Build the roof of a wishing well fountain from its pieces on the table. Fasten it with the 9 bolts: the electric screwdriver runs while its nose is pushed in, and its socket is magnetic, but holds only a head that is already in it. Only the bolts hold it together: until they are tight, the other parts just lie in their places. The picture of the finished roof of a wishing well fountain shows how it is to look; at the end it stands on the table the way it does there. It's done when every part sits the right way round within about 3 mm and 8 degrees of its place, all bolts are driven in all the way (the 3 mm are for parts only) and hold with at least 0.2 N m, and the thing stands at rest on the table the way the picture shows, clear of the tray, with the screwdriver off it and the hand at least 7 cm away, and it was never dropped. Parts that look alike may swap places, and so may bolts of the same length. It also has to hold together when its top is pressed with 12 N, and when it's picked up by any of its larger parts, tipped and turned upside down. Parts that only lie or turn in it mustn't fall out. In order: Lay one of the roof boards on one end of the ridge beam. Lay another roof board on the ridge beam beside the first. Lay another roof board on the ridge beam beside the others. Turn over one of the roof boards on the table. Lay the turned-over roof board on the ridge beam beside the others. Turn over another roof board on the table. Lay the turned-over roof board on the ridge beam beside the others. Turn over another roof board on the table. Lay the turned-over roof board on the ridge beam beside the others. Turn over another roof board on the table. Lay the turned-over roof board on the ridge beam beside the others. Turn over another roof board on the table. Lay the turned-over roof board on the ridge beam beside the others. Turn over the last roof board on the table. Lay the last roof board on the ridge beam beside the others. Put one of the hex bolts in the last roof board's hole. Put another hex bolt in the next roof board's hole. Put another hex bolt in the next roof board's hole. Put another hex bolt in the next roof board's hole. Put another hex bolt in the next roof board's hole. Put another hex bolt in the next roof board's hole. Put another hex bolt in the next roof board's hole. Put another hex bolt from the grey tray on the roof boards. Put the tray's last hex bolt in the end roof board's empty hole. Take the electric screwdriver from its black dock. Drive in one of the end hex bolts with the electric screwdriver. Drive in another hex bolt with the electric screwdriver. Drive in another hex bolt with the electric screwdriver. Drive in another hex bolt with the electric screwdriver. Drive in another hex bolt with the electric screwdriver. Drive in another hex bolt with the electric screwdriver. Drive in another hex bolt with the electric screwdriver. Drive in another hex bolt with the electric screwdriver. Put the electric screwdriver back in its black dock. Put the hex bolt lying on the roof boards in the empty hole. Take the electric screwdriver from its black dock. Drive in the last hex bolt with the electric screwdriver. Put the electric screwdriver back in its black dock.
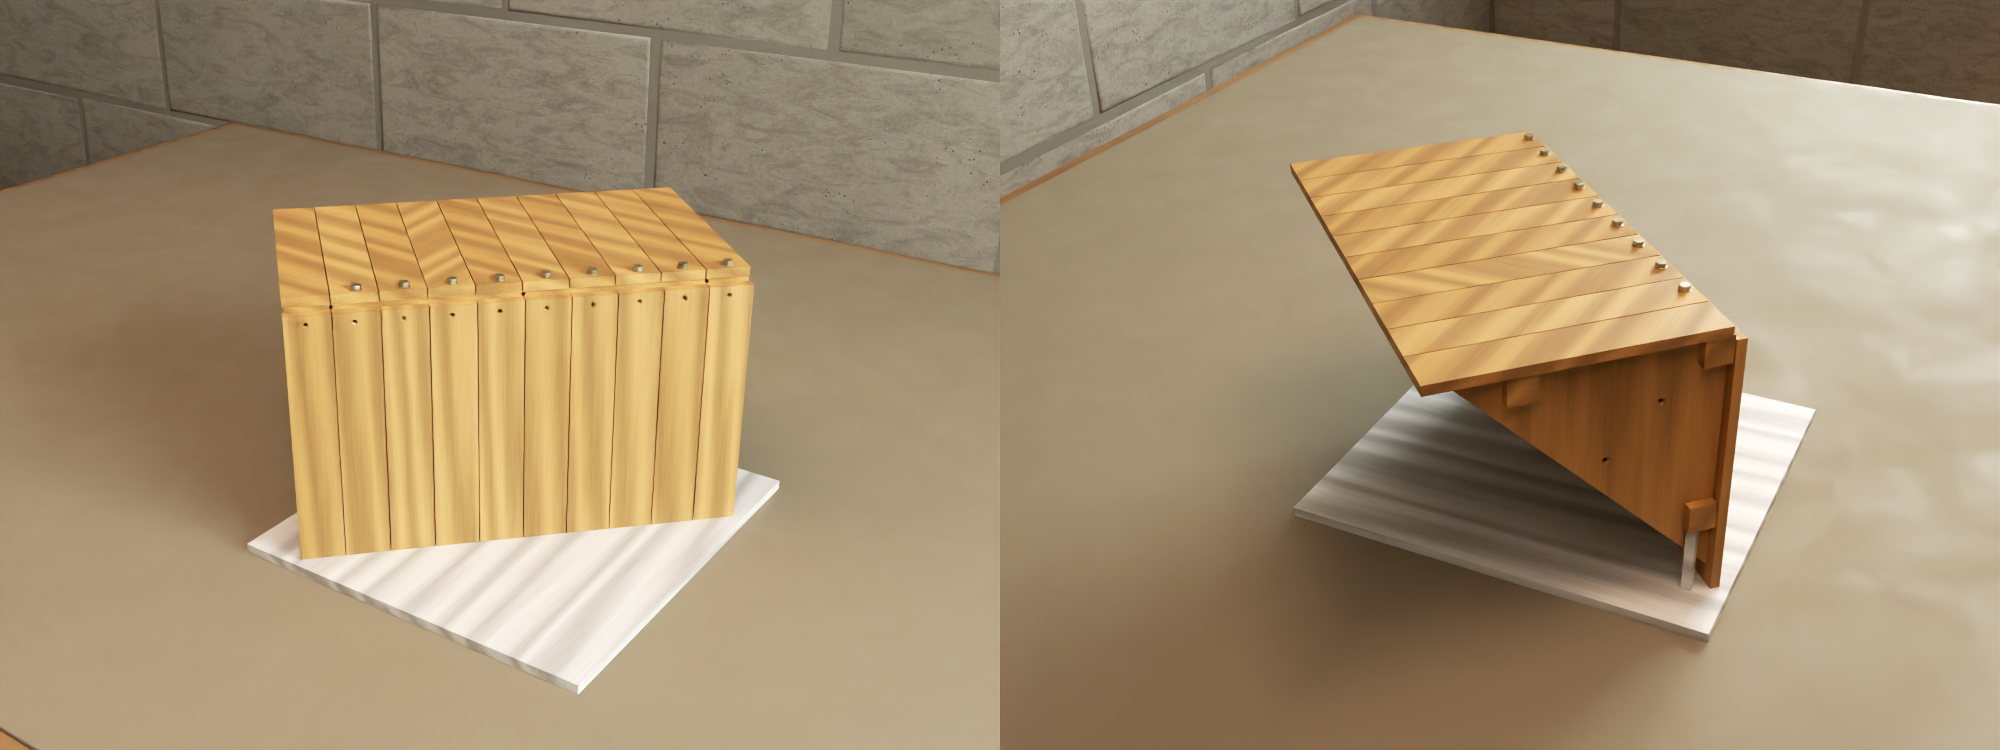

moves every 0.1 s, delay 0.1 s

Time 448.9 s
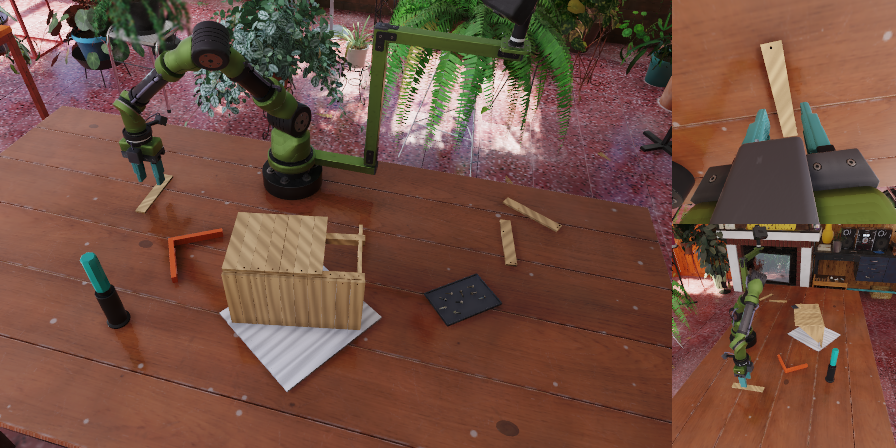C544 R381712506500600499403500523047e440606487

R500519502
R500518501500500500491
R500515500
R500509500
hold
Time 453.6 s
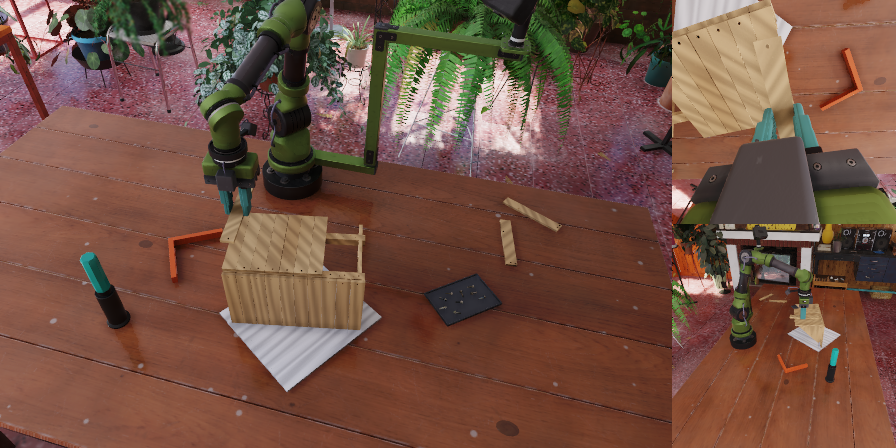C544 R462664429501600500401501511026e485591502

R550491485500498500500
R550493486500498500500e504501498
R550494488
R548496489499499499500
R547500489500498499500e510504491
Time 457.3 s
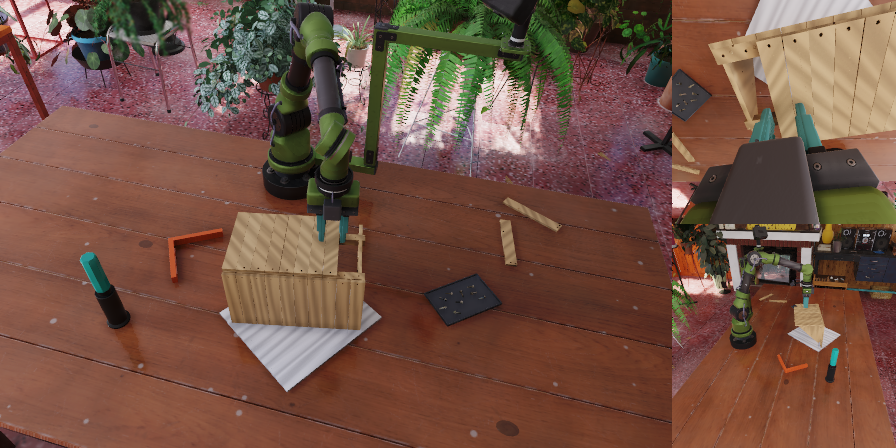C544 R504671420500600500400500505038e492595495

hold
R500499500
hold
hold
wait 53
R501498500500499500500
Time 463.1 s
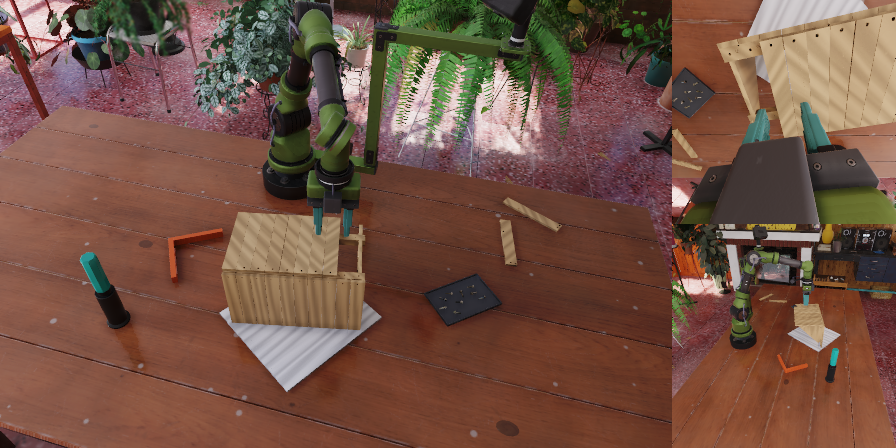C544 R504668420500600500400500505044e492595495

R506492502500494499500
R512487504499487498504
R521490507499477497500
R529496509499468496507
R534501511498464496500
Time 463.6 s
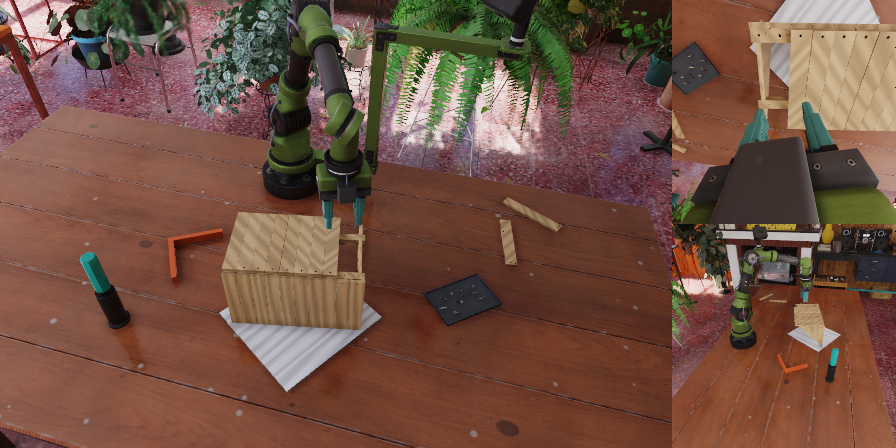C544 R513664424505600500404504472051e491594498

R535504512497463496503
R536505511496463495500
R536506510496463495503
R535506511495463496500
R535506512494463496503
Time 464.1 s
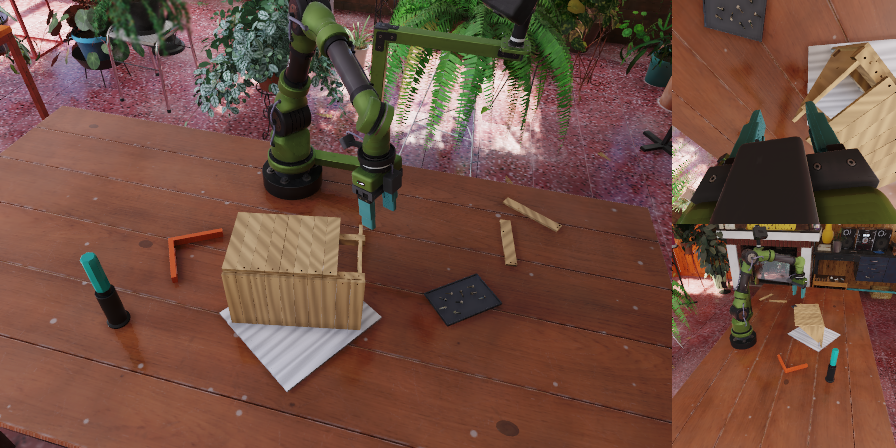C544 R532667431514599499445506416057e491593500

R534506512494463496500
R533506511493464496503
R533507511492464497500
R533507510491464497500
R533508509491464497500
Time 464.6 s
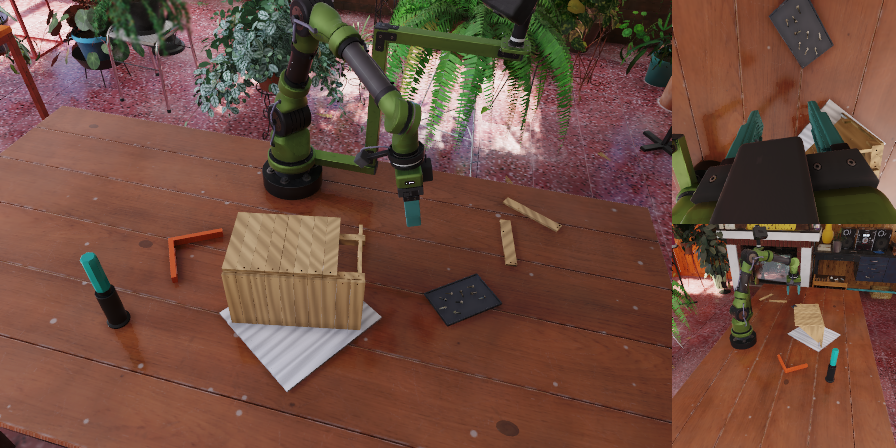C544 R550671438522597497512494401063e493593500

R532509509491464496504
R533510510490464496500
R533512510488464497500
R532512511487464497500
R532513511488465497500
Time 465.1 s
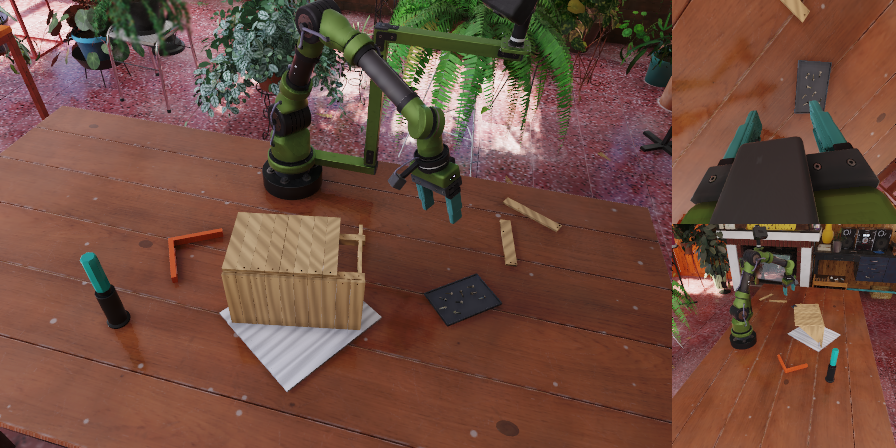C544 R567677444531595496570474433067e496595497

R532515511487465498500
R532516511486465498505
R531516511485465497500
R530515510485466497500
R530516509484467498500
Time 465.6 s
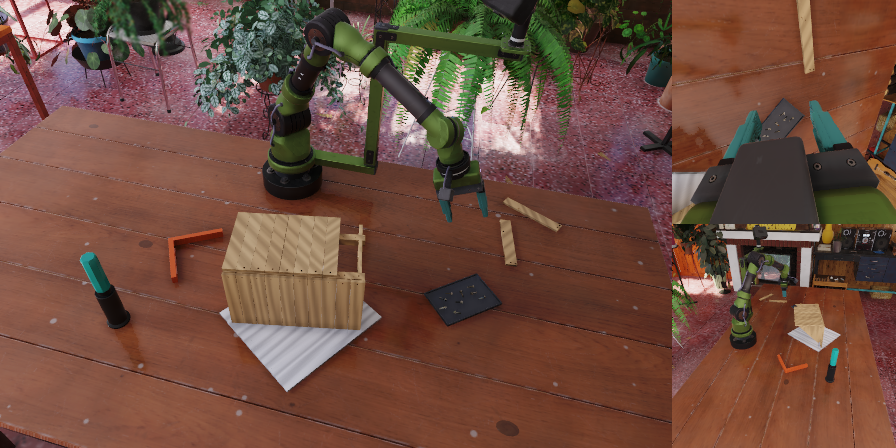C544 R584685451540592495592460498068e501599491

R530516509484467498500
R530516510483466498497
R530516509482467498500e509515482
R531516510482468498500e509518479
R531516509481468499500e509521477
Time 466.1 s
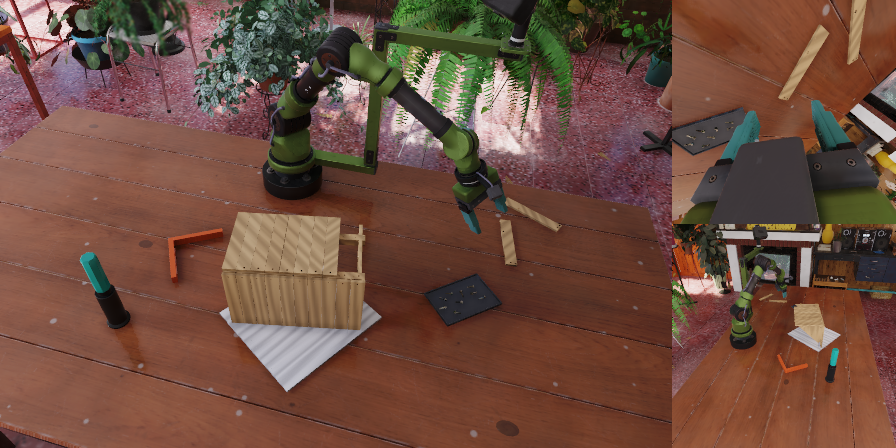C544 R602695457548587493566469569069e508607482

R531517509480468499500e511524477
R531519510481469498500e512526479
R529518509482472498500e513525484
R524517508484476499500
R517516505489484499500
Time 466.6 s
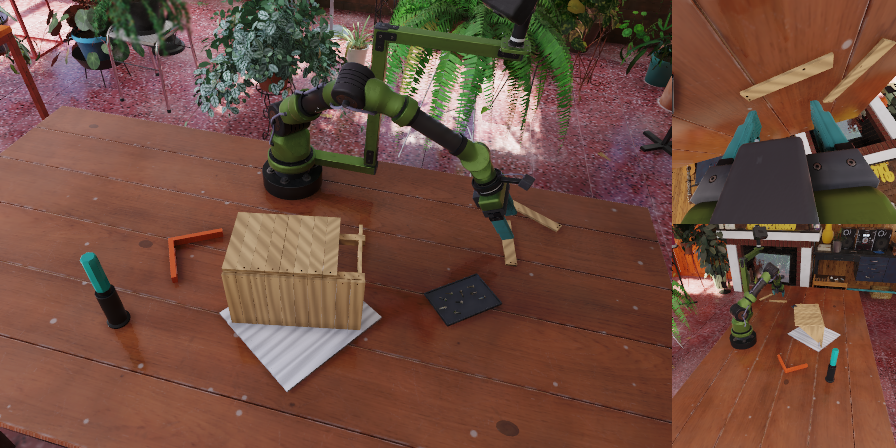C544 R616704462555583492523494597069e515620473

R510514502493491499500e508513495
R504508501497496500500
R501502500
hold
hold
hold
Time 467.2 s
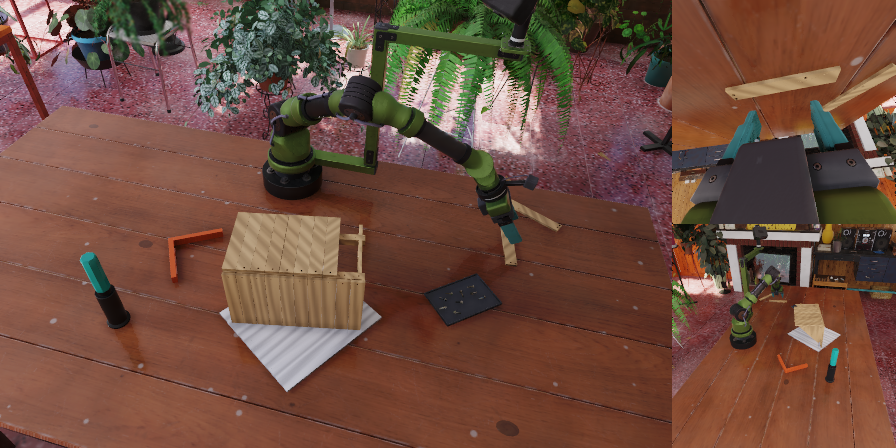C544 R618708463556582492515500599069e517624472

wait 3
R501501501
R508505505
R517510509e513514500
R521515513e516521498
R520517514e517523498
R512516510
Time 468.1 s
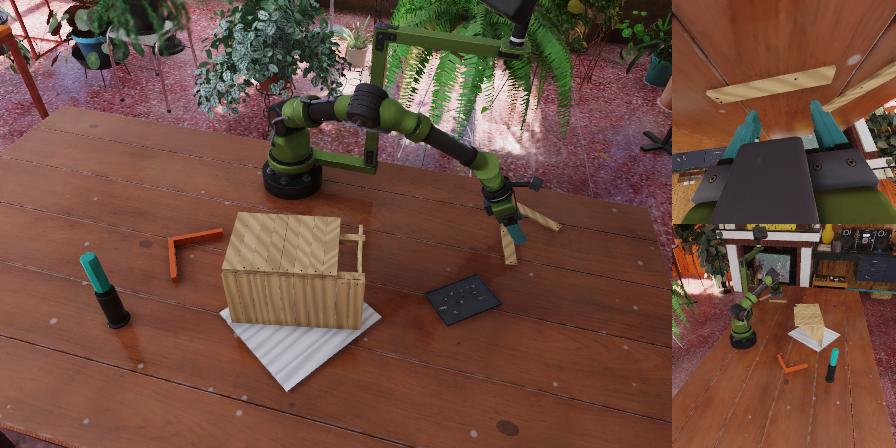C544 R625713468556582492515499599069e524632472

R501513505e503509497
R492507502
R487503502
R482500503
R477501504
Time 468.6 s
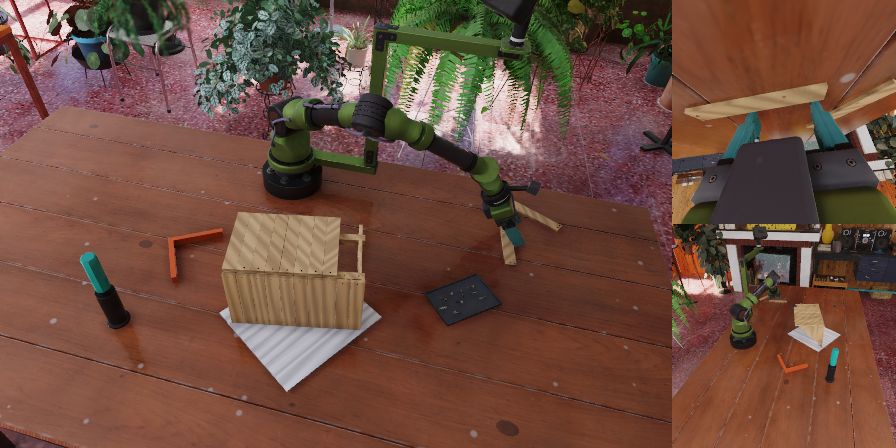C544 R622717471556582492515500599069e523631471

R474502504
R472503504
R472502504
R474500504
R485493503
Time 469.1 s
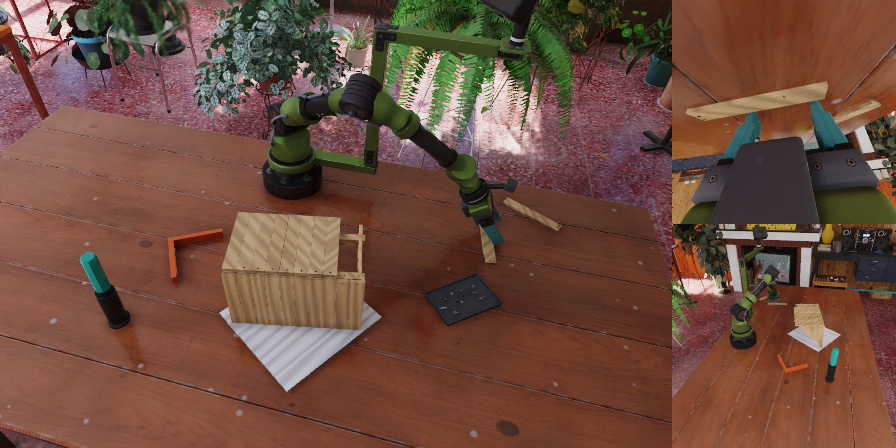C544 R609717472557582491515500599069e516620473

R498485501
R504487500
hold
hold
hold
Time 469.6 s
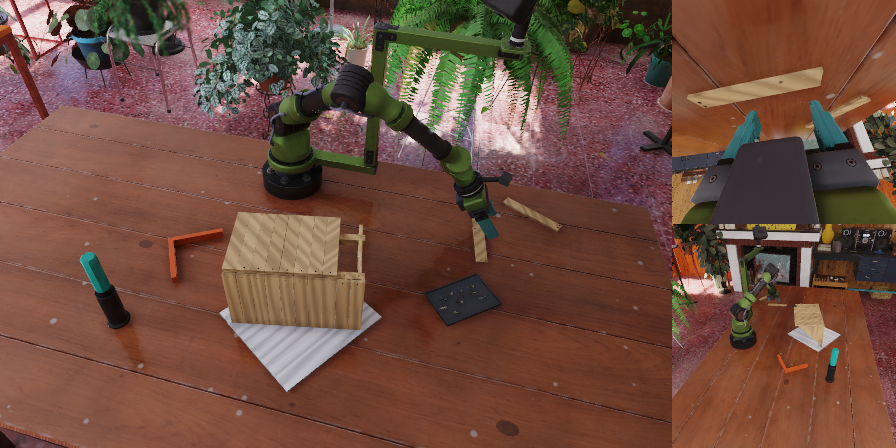C544 R608713472556582492515500599069e513619473

hold
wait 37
R499494499502503501500
R498487497505507502495
R497487496510515505500
R494492495515522507491
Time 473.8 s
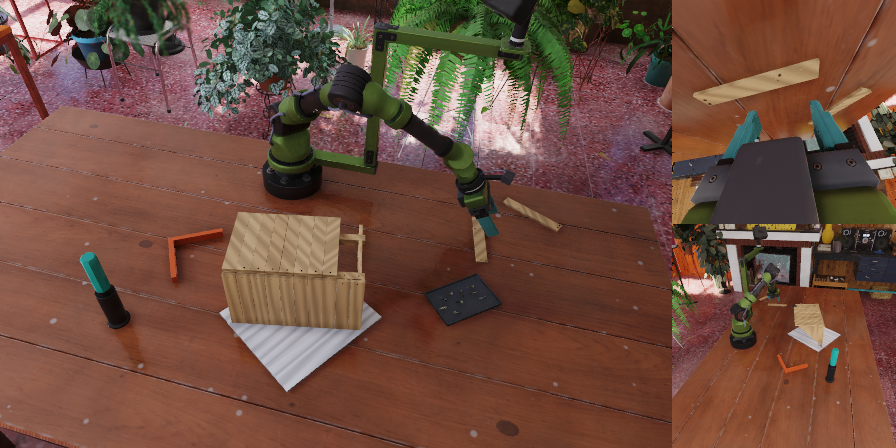C544 R607709471552585492527493596069e511619472

R493497494517526508500
R493499493516529509487
R493500494515530510500
R493501492514530510496
R492502492513531511500
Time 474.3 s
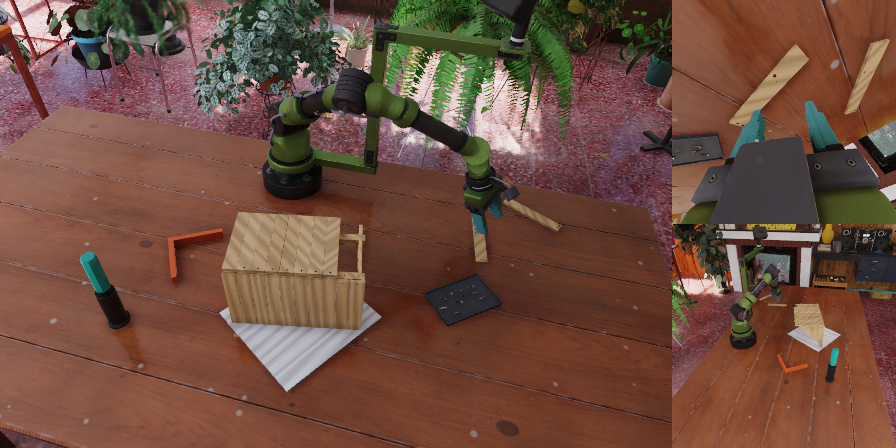C544 R603708467529596496578479559052e515621472

R492502492511532511496
R492502493509532511500
R493502492507531511497
R494501493506529510500e514511503
R495501495504525509500e511514499
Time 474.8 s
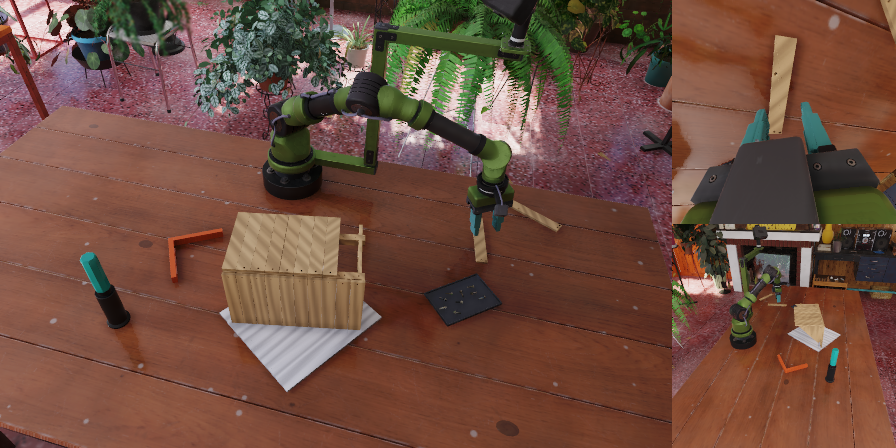C544 R599709463509600500599491508045e522625475

R496501495502519508500
R497501497501514506500e506510499
R498501498501508503500
R499500499500503501503
R500500499500500500500
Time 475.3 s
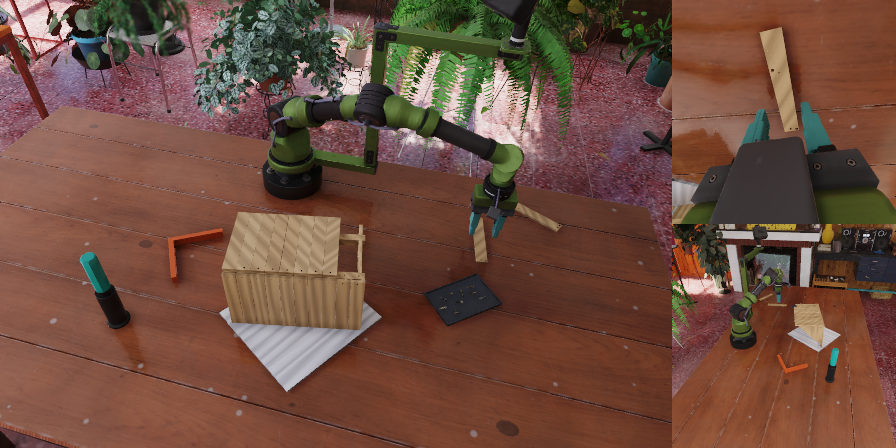C544 R598709461499600501599501485045e525629475

R500500500
hold
R500500501500500500496
R500500500
hold
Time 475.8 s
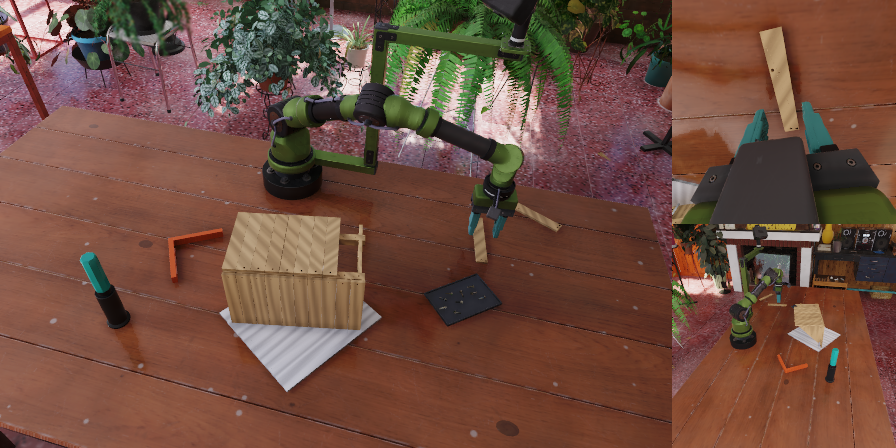C544 R598709462499600501599501485044e525629475

hold
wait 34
R500501498500500500503
R499505489
R497511478500499500495
R495516470
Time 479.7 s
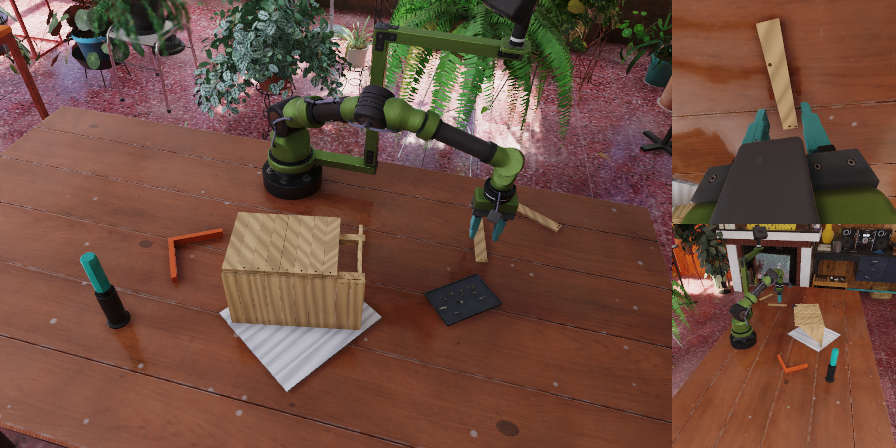C544 R598711457499600501599501486047e526632473

R494518468
R496518476
R498517488
R499511495
hold
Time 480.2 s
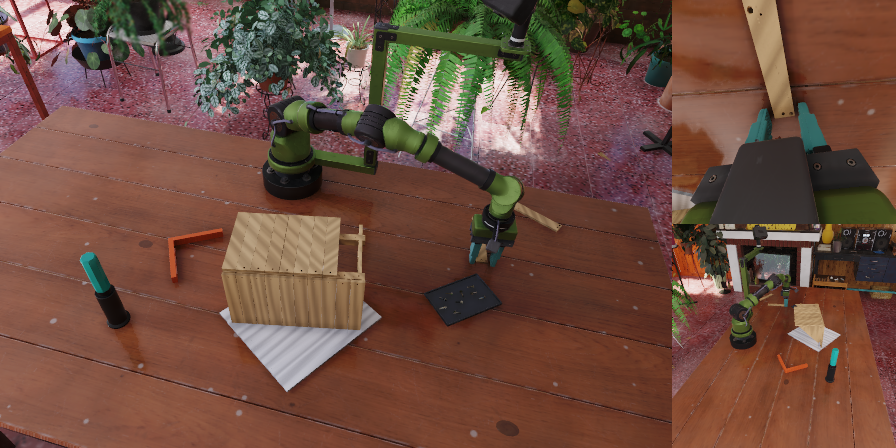C544 R597720446499600501599501486038e526639469

hold
R500500500500499500483
hold
hold
hold
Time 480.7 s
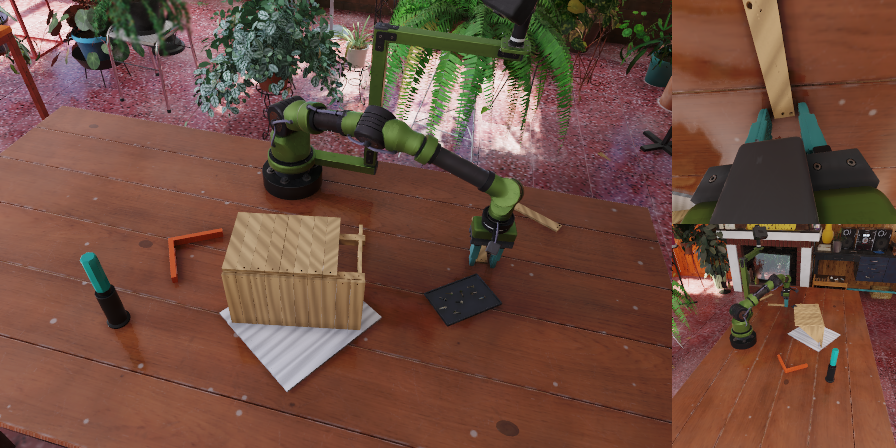C544 R597720446500600501599500487030e526639469

hold
hold
hold
R500500500500500500492
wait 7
R500494501500501500500
R500482502500503500500
R497473508502511500500
R492470519504524500500
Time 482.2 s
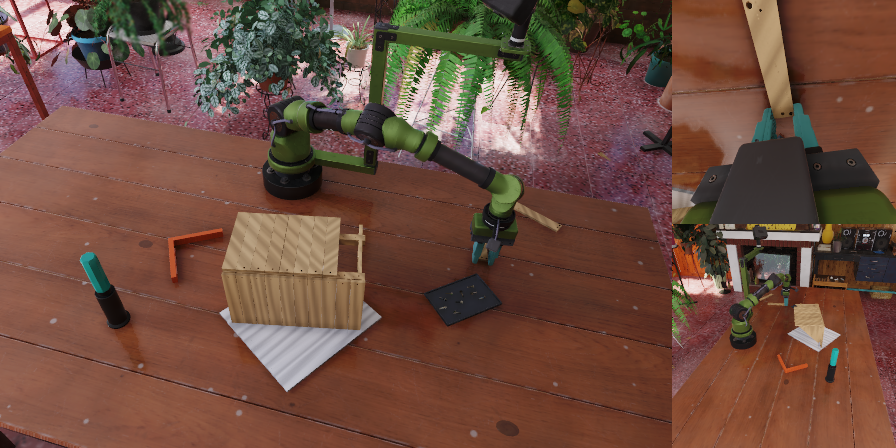C544 R596715447500600501599500483026e525635470

R488473527506533501500
R488478532507537503500
R488482533508538504500
R487484533507538504500e485479506
R486486532507538505500
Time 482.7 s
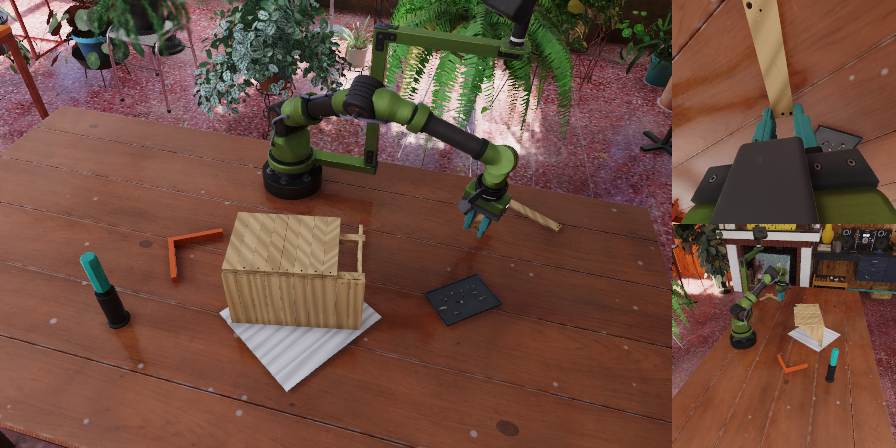C544 R589702462500599513569509428026e517621474

R487486532508539507500
R487486532508538507500
R487486532507538508500
R487486532507538509500
R487487532508537510500
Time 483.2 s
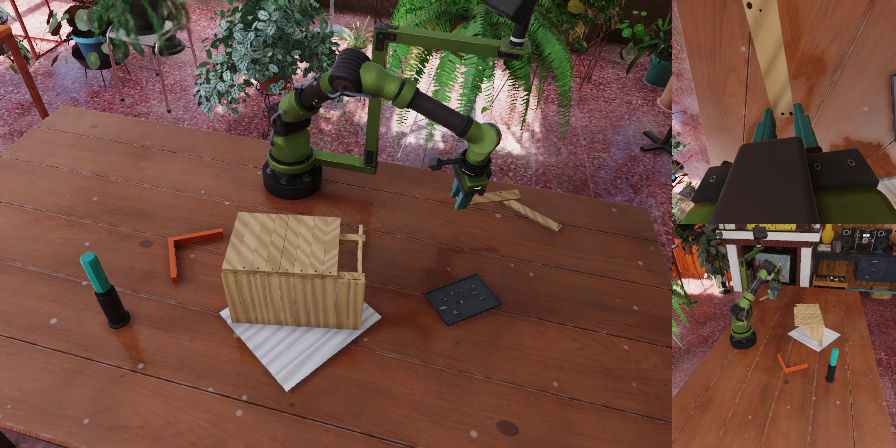C544 R581694479500597525502525403026e510610481

R487487531508537511500
R486487531507537512500
R486487533507536513500
R487486533508536514500
R487486533508535515500
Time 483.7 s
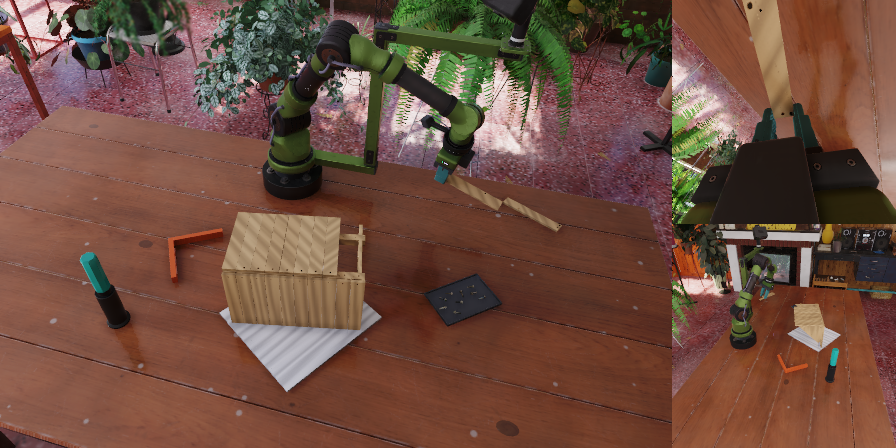C544 R573687496500593537435528429026e504601491

R487486532507535516500
R488486531507534516500
R489487528507530515500
R491490523506524513500
R494493517504518510500e493496506
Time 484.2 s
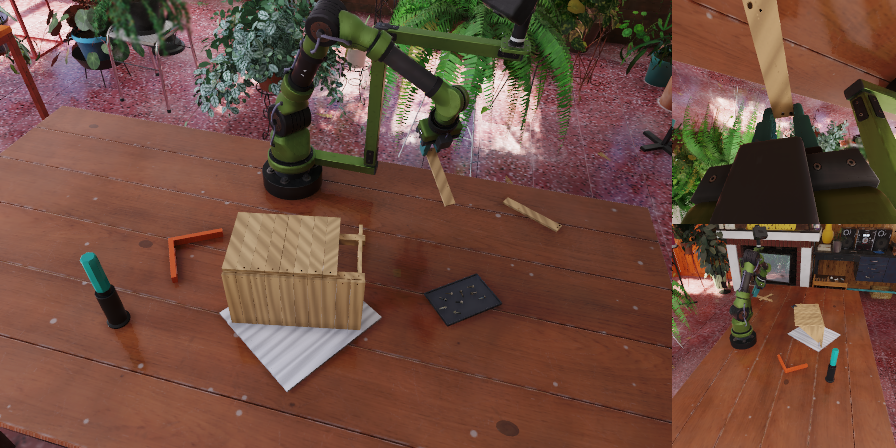C544 R565680513499587549401506487026e498595501

R496495511507511506504
R498496504514505503500
R500496501522501501507
R500494500530500499500
R500494500535500498508
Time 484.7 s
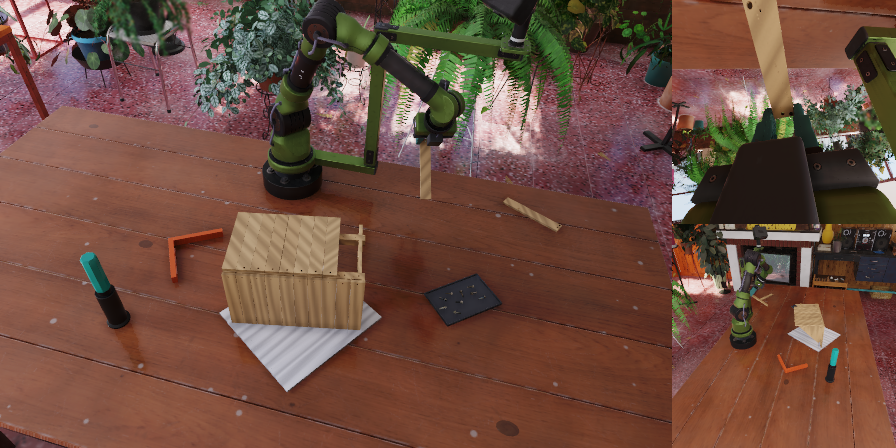C544 R564677516498567574400500498027e500599490

R500495499537500499500e507538446
R500497498538500499500
R499500495538500499500
R499505489533500499500
R499510479524500499500
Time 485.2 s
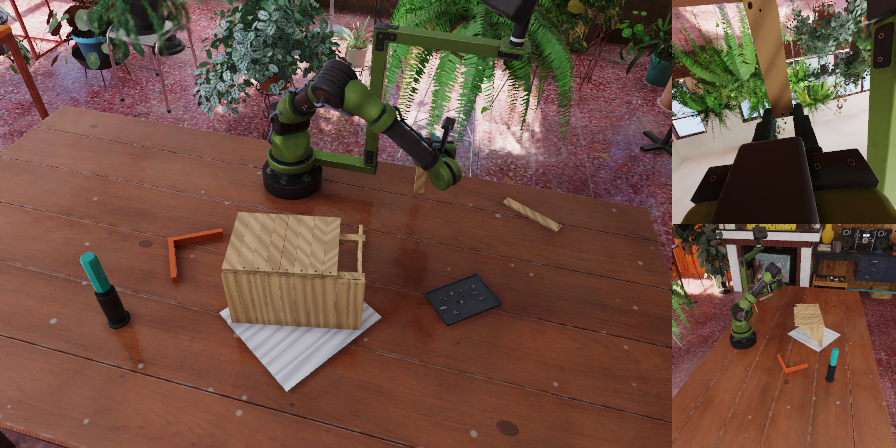C544 R564675514498510599400500498027e505625463

R500512470515500499500
R500511465
R499511464496500501500
R499513464486500501500
R499519465477500500500
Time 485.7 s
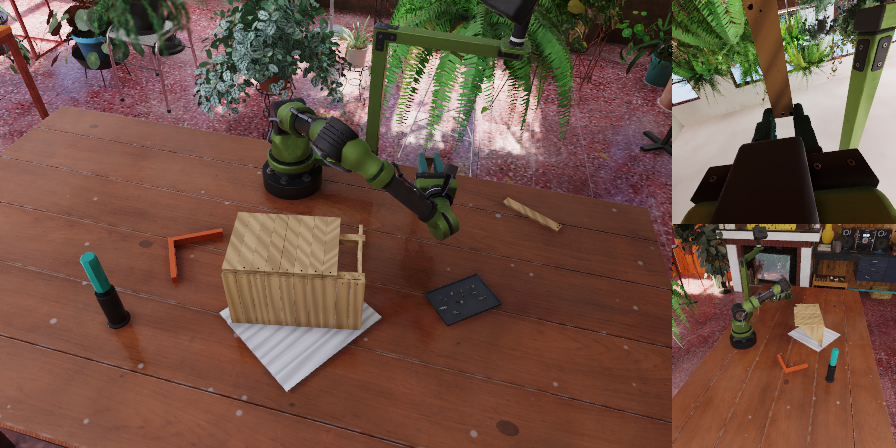C544 R565681497498496600400500498027e505638455

R499523466469500501500
R499527468463500501500
R499529470461500501500
R499531473460500501500
R500532477460500501500
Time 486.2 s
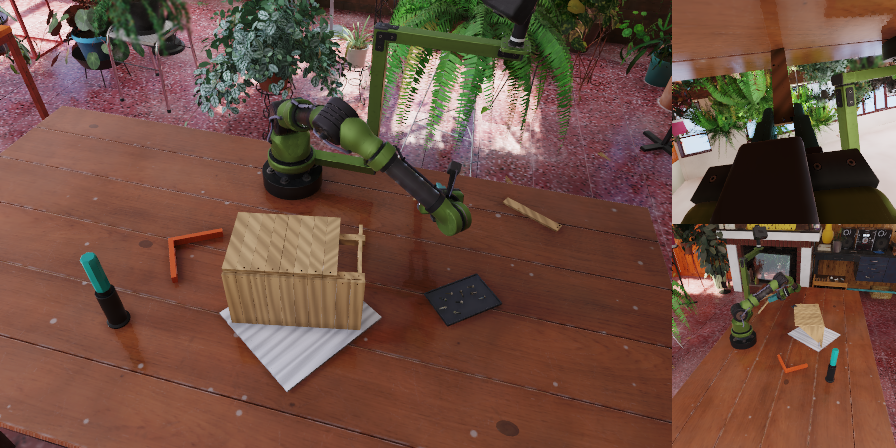C544 R565694479498553585400500498027e506625463

R500533481460500501500
R500534483461500501500
R499534486462500501500
R499531490465500501500
R500525493470500501500e512486526
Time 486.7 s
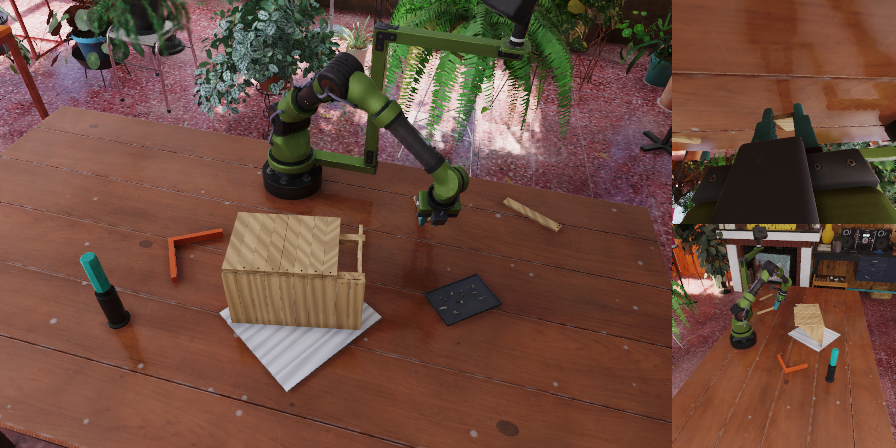C544 R565712470499596529400500498027e509610479

R501518496477500501500
R501511499486500500514e506496510
R500504500494500500511
R500501500
hold
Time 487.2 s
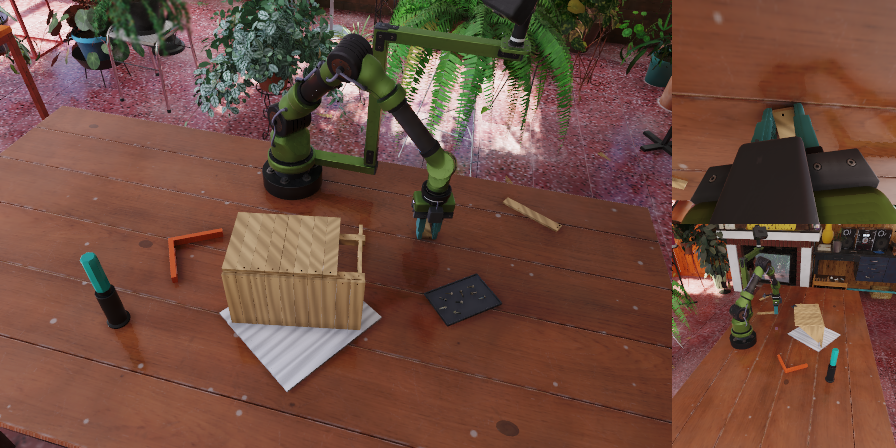C544 R565719469500600501400500498040e512608484

R500496501
R500487504e492494502
R500481513500500500503
R500481526e490487512
R501485535500499500505
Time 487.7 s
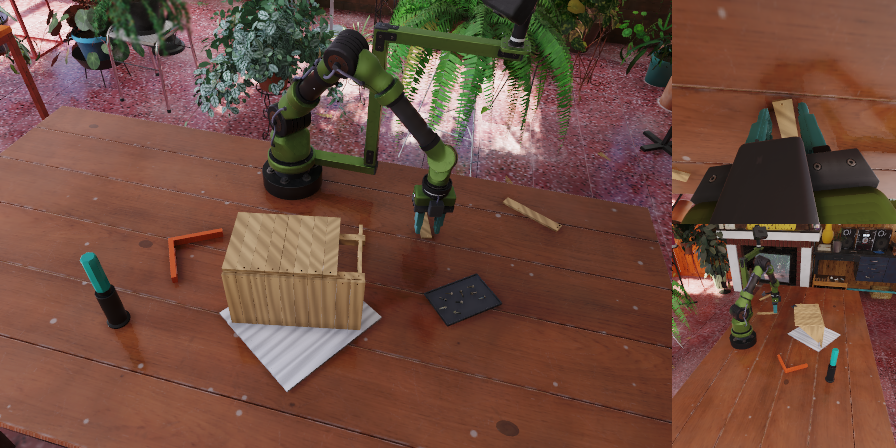C544 R565714473500600501400500498038e508604487

R501489534e494491510
R501493529500500500500
R500495521e497496504
R500497515
R500499507
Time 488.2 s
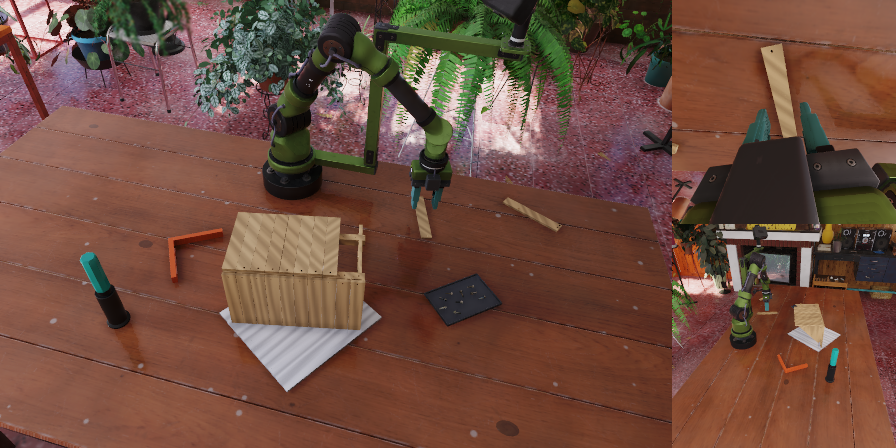C544 R564709488500600500400500498043e506601492

R501500502500500500504
hold
hold
hold
R500500500501500500497
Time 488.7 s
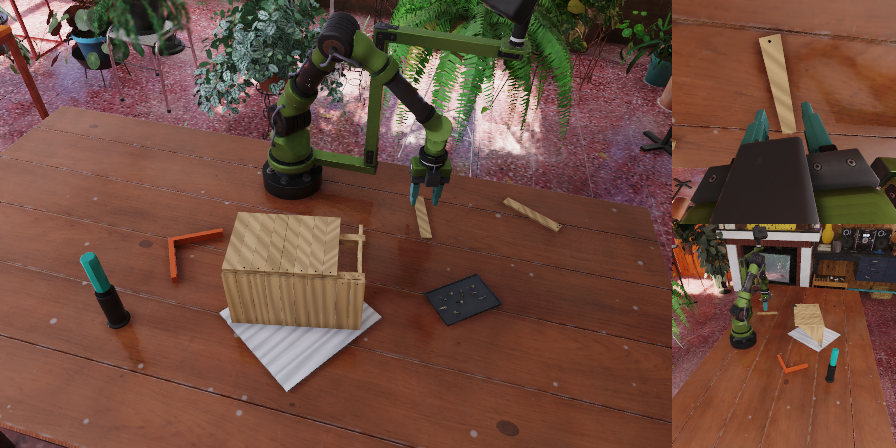C544 R565709489500600500400500498047e506601492

hold
R500500500500500500500
hold
hold
hold
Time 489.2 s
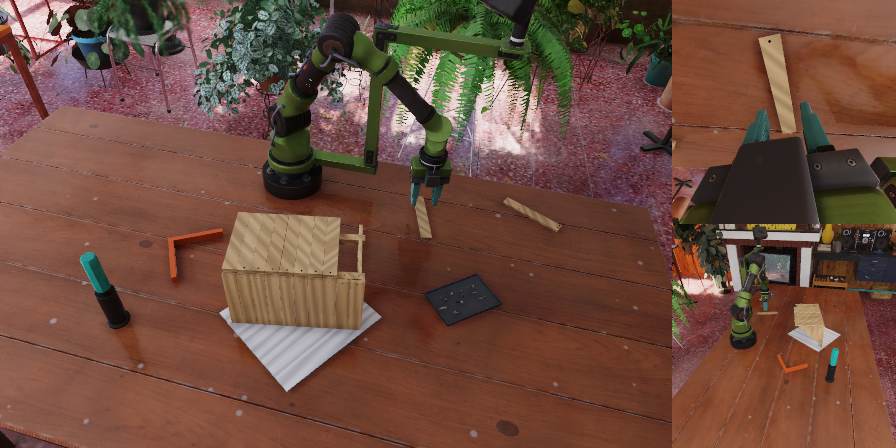C544 R564709489500600500400500498044e506601492

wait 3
R500503500500500500497
R500513500e505507491
R500523500500500500504
R500524498e510512487
R500519498
R500510499
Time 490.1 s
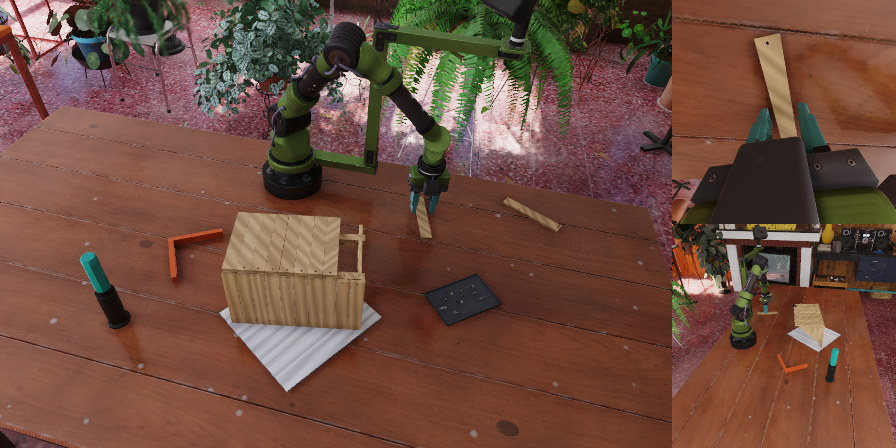C544 R565718488500600500400500498038e510606487

hold
R500500499
R500500499500500500484
hold
hold
hold
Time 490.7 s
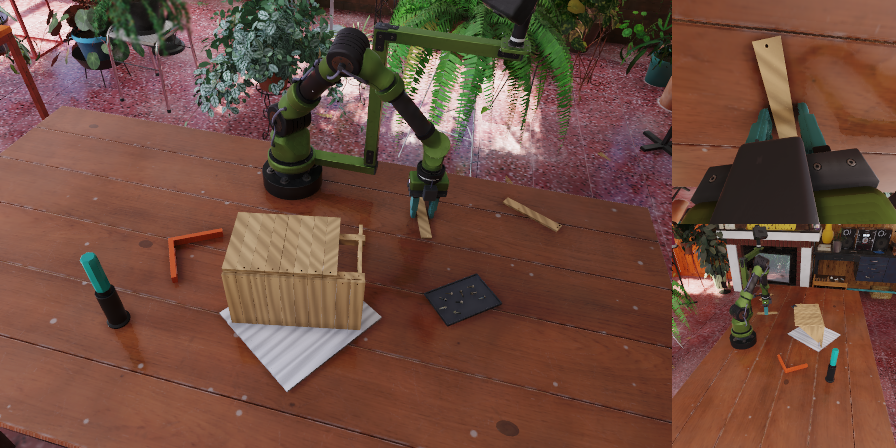C544 R565719488500600500400500498027e511606486

hold
R500500500500500500492
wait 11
R500497500
R500486497
R500473493
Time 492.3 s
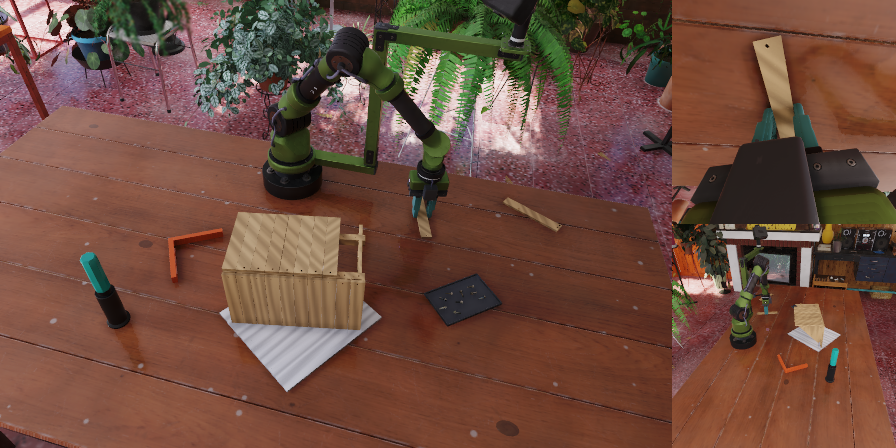C544 R565717488500600500400500498026e509605487

R500463486
R499459479
R499457475
R498458473
R495459471
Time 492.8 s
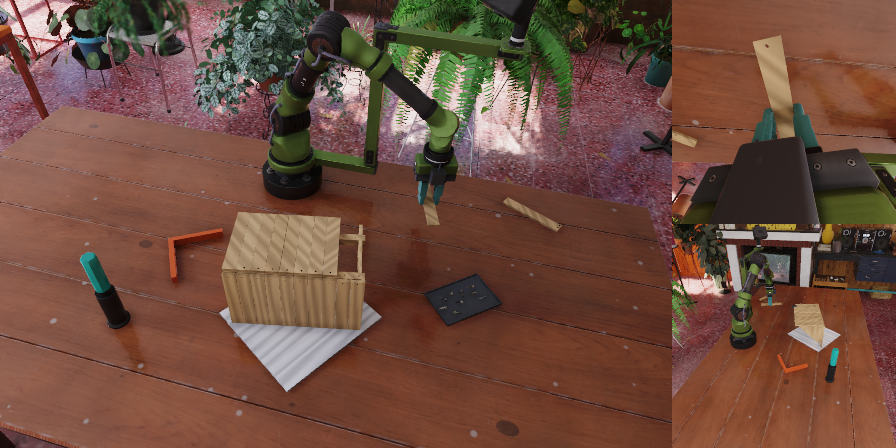C544 R565695477500600501400500498026e499599491

R492461470
R486463470500501500500
R480466470
R474470470500501500500
R470474470500502501500
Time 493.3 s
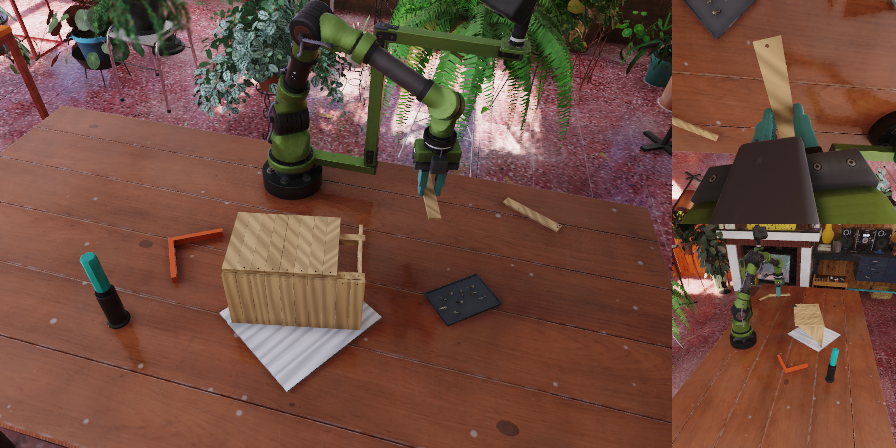C544 R557675460501600501400501499026e491595494

R466478470
R463481470
R461486469500502500500
R460491469
R458497469
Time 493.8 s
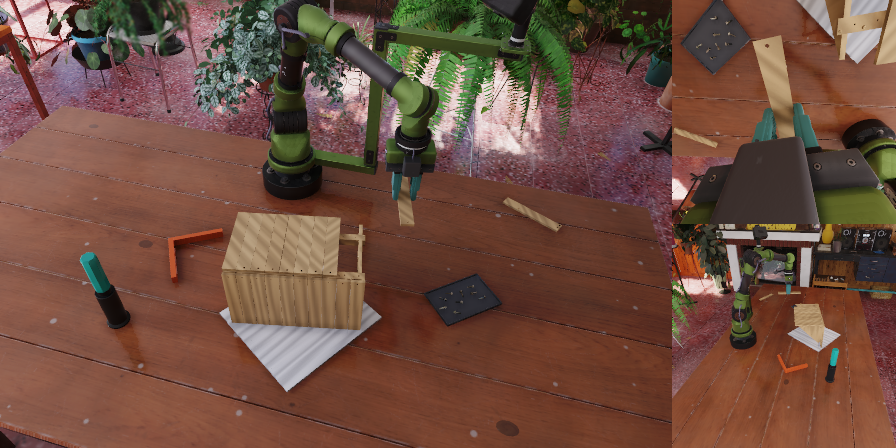C544 R538666442501600501400501502026e484593495

R458501470499501501500e487502493
R459505470500502501500
R461508471500502500500
R464509473
R470510477499501500500
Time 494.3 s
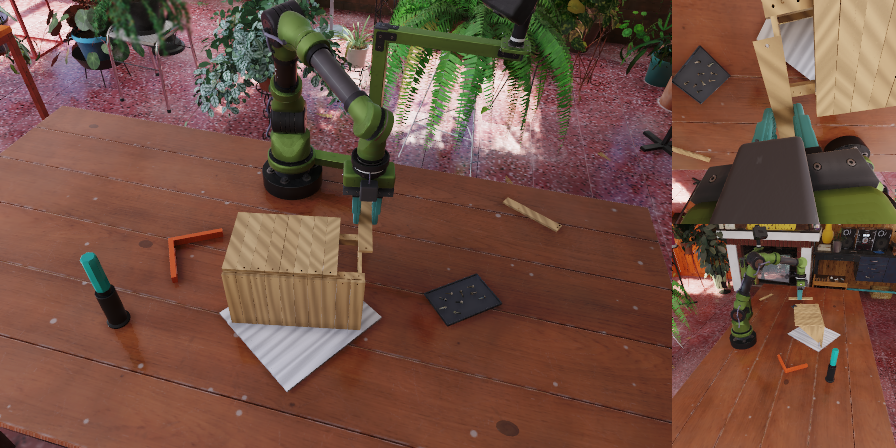C544 R517669425501600501400501504026e478595490

R480512484
R489512491
R495507496
hold
hold
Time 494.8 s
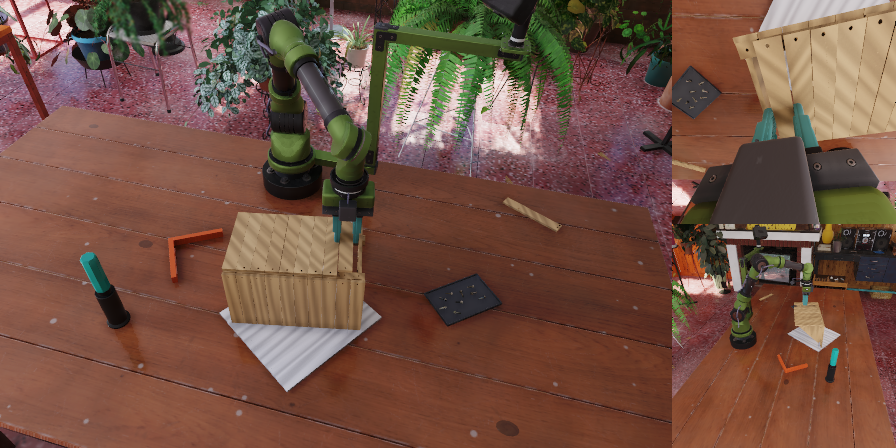C544 R511673420501600500400501505026e476597487

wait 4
R500501500
R500504500
R501509500500501501500
R501509500
R499504501
